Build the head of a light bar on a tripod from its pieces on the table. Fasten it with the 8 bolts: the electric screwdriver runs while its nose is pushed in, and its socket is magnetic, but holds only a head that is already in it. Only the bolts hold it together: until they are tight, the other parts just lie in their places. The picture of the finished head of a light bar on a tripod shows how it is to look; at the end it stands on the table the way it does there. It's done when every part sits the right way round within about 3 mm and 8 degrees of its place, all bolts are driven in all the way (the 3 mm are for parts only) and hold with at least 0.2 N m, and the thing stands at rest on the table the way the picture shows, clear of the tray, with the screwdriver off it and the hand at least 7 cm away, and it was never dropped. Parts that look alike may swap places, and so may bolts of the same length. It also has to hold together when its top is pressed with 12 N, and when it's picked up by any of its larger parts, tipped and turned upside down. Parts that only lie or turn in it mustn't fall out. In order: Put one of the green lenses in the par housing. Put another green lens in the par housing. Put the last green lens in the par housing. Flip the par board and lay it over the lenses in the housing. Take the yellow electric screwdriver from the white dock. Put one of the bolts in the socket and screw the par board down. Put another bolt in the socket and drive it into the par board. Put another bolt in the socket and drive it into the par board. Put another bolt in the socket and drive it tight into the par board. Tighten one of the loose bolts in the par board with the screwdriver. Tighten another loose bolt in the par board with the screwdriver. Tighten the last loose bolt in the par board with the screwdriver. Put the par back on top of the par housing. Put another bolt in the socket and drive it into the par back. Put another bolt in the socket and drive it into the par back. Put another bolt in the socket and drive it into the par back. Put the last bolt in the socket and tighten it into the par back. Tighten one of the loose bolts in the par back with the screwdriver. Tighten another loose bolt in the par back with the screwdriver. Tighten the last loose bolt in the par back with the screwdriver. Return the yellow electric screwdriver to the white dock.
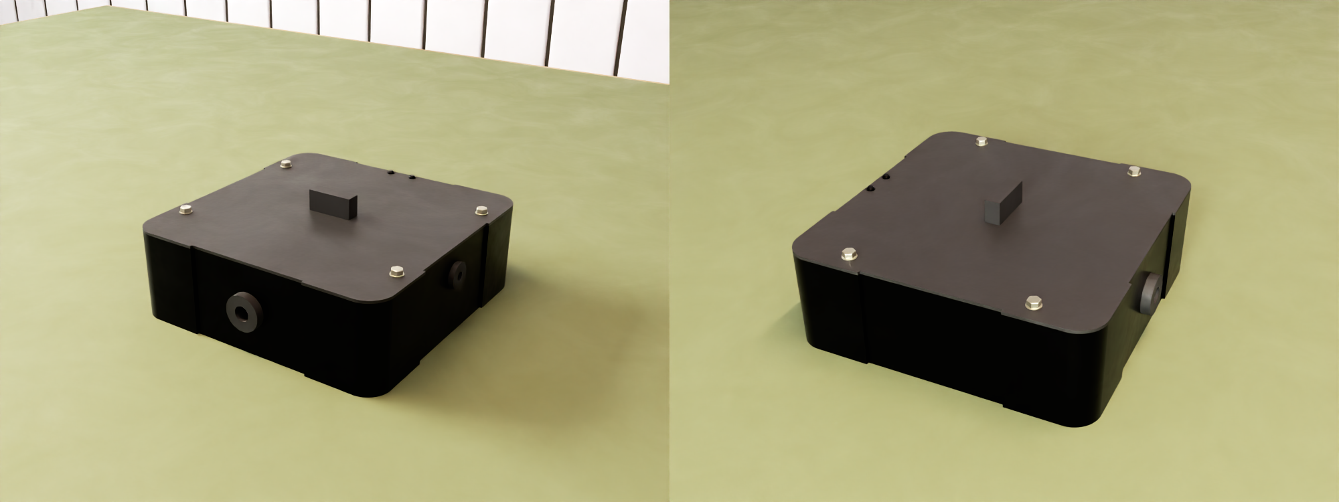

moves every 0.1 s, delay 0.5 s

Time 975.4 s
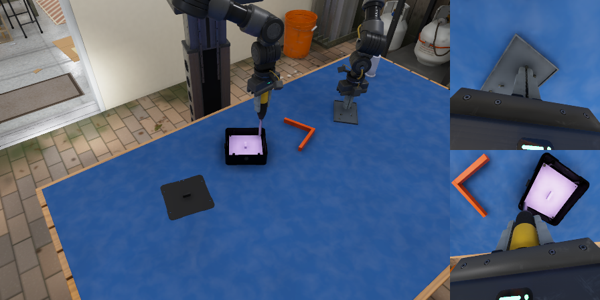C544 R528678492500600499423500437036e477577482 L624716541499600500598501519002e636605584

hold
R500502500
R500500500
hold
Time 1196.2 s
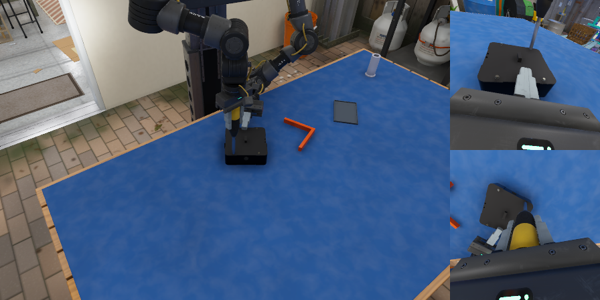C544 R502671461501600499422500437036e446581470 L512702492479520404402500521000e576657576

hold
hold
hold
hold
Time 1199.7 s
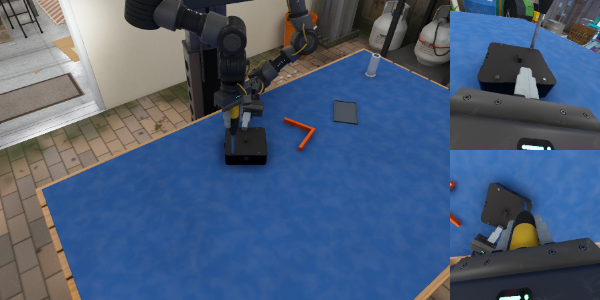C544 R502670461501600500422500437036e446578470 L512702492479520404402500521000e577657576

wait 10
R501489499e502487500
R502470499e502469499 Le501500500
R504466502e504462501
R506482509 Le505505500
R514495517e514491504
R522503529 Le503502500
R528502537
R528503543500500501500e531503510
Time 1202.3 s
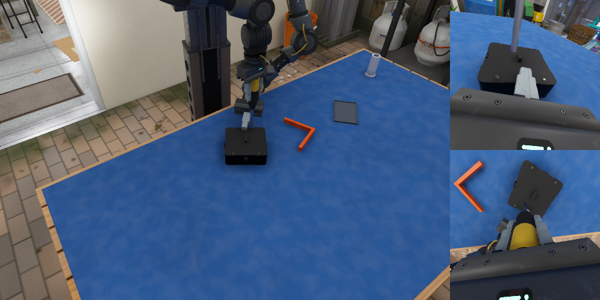C544 R521663489500600499422499437036e468568477 L513702492479520404402500521000e577657576

hold
R500500499
hold
hold
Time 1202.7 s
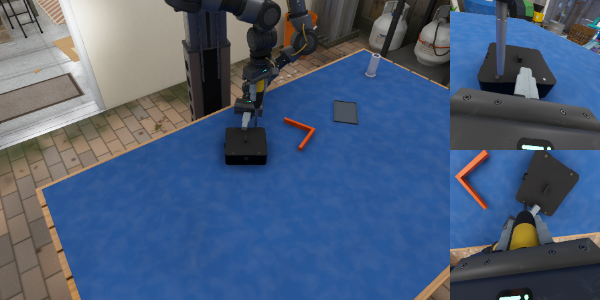C544 R524668494500600500422500437036e472572479 L513702492479520404402500521000e577657576

hold
hold
hold
hold
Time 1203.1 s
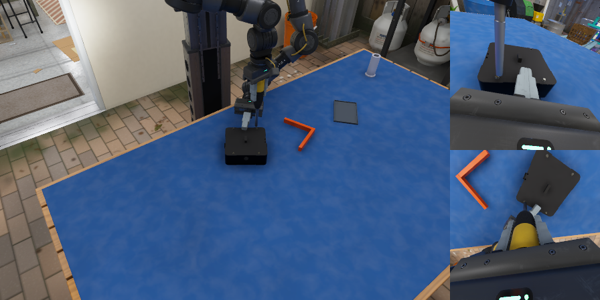C544 R524669495500600500422500437036e472573479 L513702492479520404402500521000e577657576

hold
hold
hold
hold
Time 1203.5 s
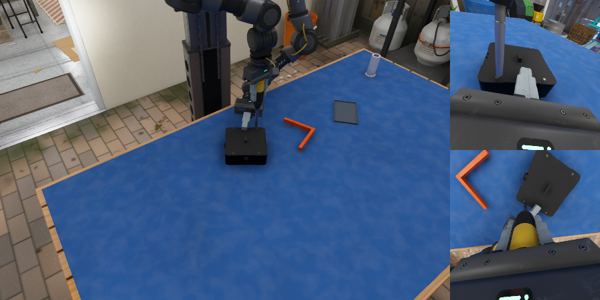C544 R524669494500600500422500437036e472573479 L513702492479520404402500521000e577657576

hold
hold
R502501498
R503503497
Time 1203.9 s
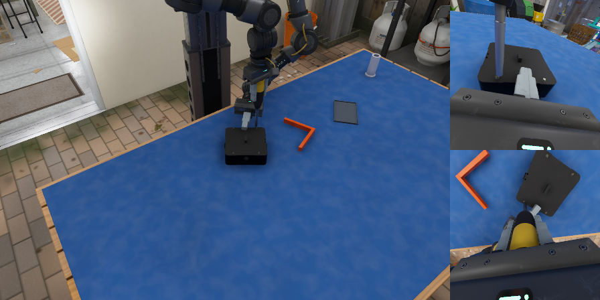C544 R524669494500600500422500437036e472573479 L513702492479520404402500521000e577657576

R503504497
R501505498
R500505499
R500505499
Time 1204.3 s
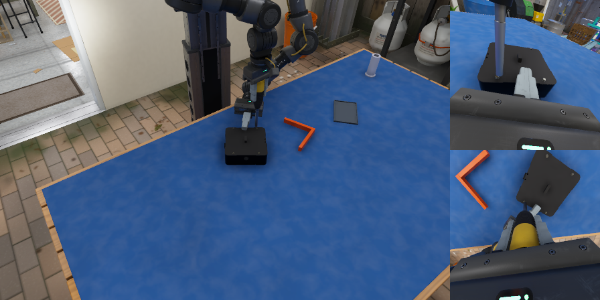C544 R524669494500600500422500437036e472573479 L513702492479520404402500521000e577657576

R500505499
hold
hold
R500503498
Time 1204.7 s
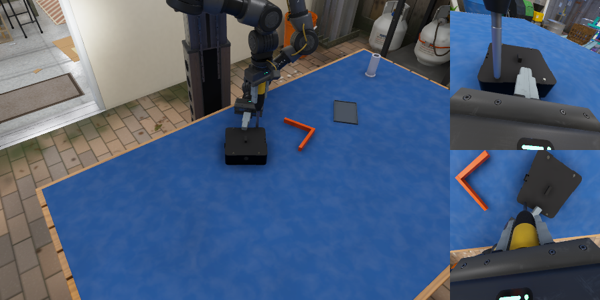C544 R525670494500600500422500437036e473574480 L513702492479520404402500521000e577657576

hold
R500504499
hold
hold
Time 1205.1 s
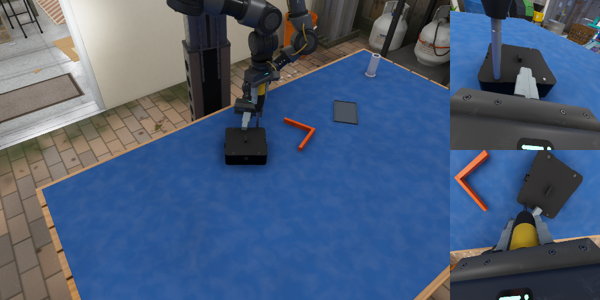C544 R525671494500600499422499437036e473575480 L513702492479520404402500521000e577657576

R500504498
hold
hold
hold
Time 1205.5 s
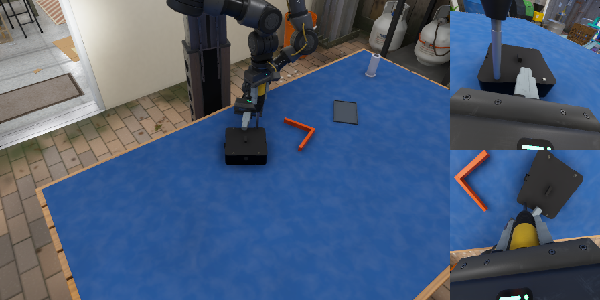C544 R525672494500600499422499437036e473575480 L513702492479520404402500521000e577657576

R500504499
hold
hold
hold
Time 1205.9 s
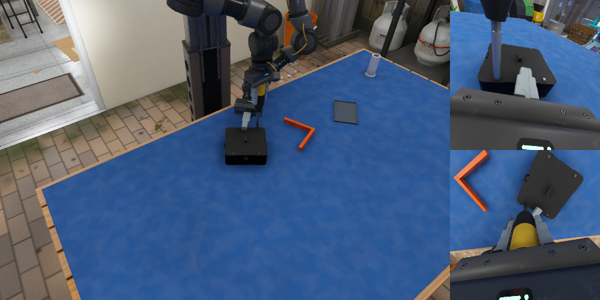C544 R525672494500600500422500437036e473575480 L513702492479520404402500521000e577657576

R500504498
hold
hold
hold
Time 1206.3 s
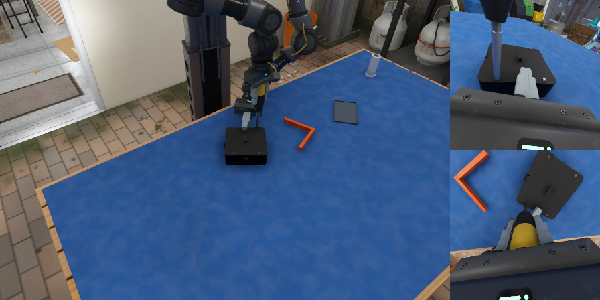C544 R525672494500600499422499437036e473575480 L513702492479520404402500521000e577657576

R500504499
hold
hold
R500504498
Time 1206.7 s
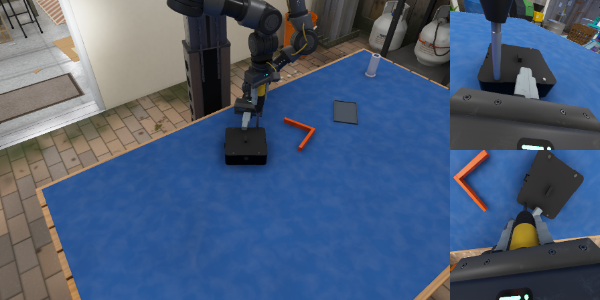C544 R525672494500600500423500437036e473575480 L512702492479520404402500521000e577657576

hold
hold
hold
hold
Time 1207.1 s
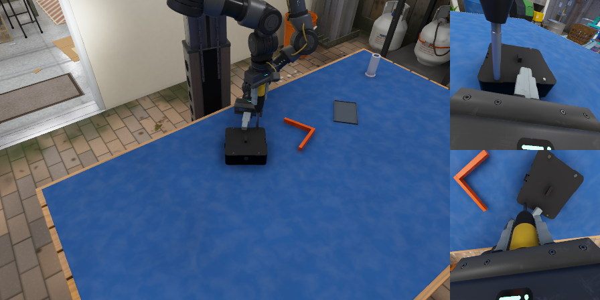C544 R525672494500600499422499437036e473575480 L512702492479520404402500521000e577657576

hold
hold
Re491533498
R500503499
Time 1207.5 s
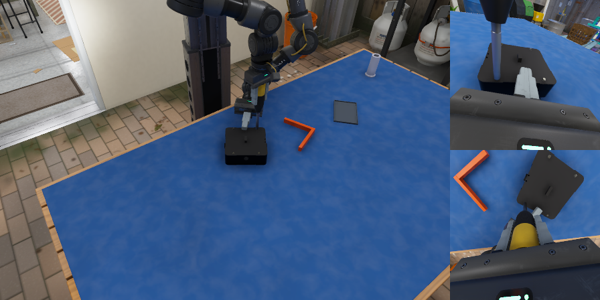C544 R525672494500600500422500437036e473575480 L512702492479520404402500521000e577657576

R499498498e496505498
R500492497e501483498
R500494498 Le501500500
hold
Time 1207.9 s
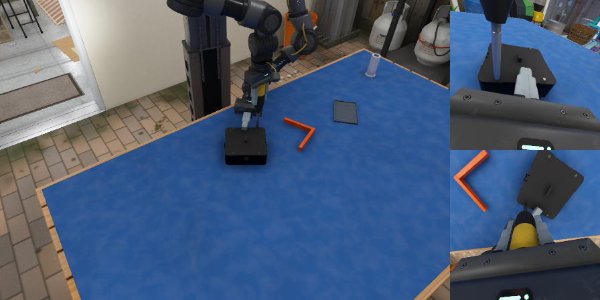C544 R525672494499600499422499437036e472580480 L513702492479520404402500521000e577657576

hold
R500500499
hold
hold
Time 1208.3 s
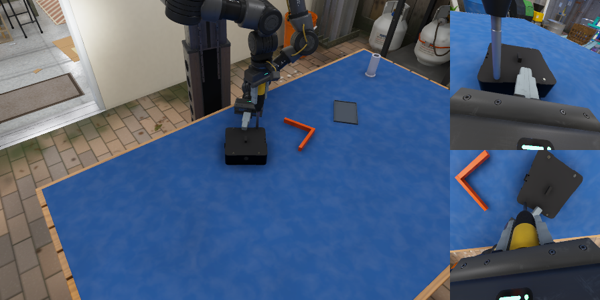C544 R525670494500600500422500437036e471579479 L513702492479520404402499521000e577658576

R500496499
R500480500e501475500
R500466498e502455500 Le501500501
R500472493
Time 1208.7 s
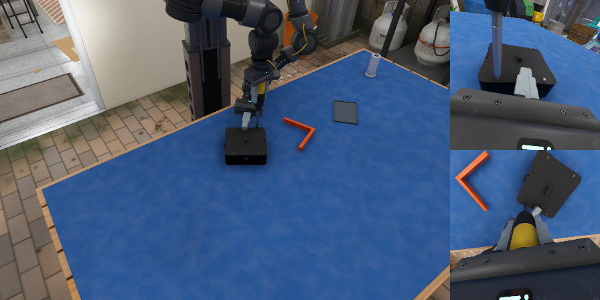C544 R525670494500600500422500437036e472578479 L513702492479520404402500521000e577657576

R498491486
R500500472
R500504461e495498498
R500503455 Le501499500
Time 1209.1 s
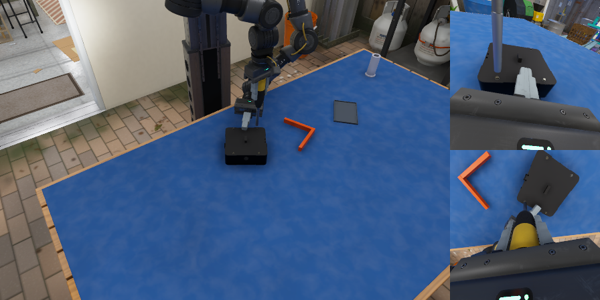C544 R525662493500600499422500437036e472569479 L512702492479520404402499521000e576656576

R500503454
R500504457
R499509462e500513499
R499512470 Le502501501
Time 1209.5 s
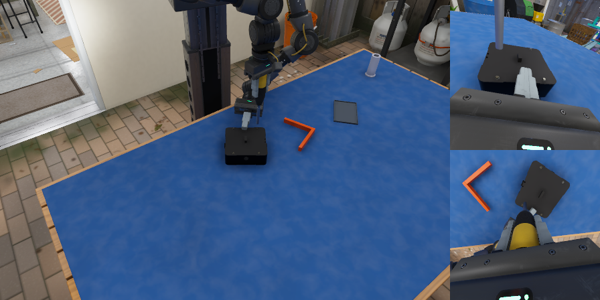C544 R525661484499600500422500437036e470566479 L512702492479520404402499521000e577658576

R499515480
R499513489
R499511496
R500505498
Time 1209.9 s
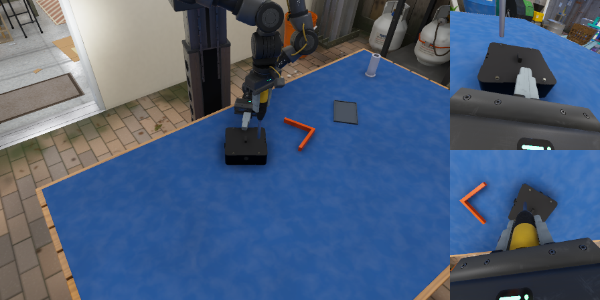C544 R524664465500600500422500437036e470568479 L512702492479520404402499521000e577658576

hold
hold
hold
hold
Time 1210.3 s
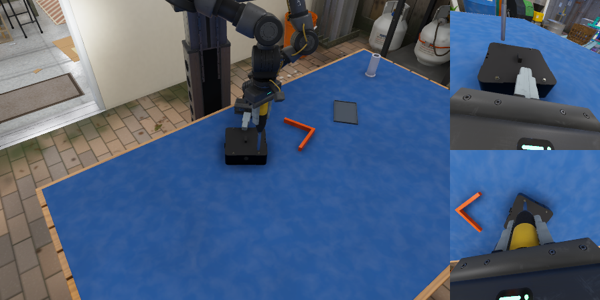C544 R524668461500600500422500437036e472572479 L513702492479520404402500521000e577657576

hold
hold
hold
hold
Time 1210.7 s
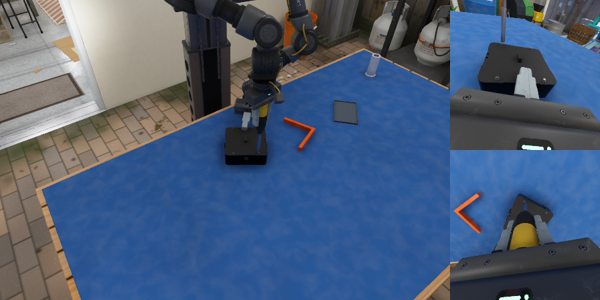C544 R524669461500600500422500437036e472572479 L513702492479520404402500521000e577657576

hold
hold
hold
hold
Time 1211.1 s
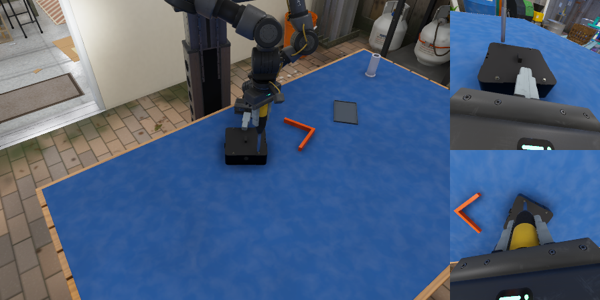C544 R524669461500600500422500437036e472572479 L513702492479520404402500521000e577657576

R502502498
R503504497
R502505497
R501505497
